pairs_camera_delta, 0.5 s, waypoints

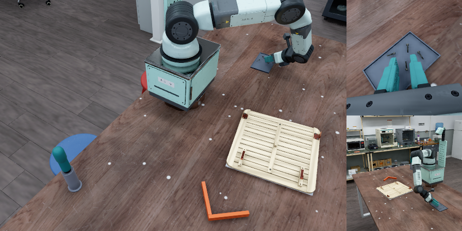R 489 -289 1454, -33 -7 94, 91 -30 29, 24. Camera 903, 0 -68 -73

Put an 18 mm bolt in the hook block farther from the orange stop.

position x=+2 y=+6 z=+7 rotation rx=-0.2 ry=+0.0 rz=+0.4 grip=-8
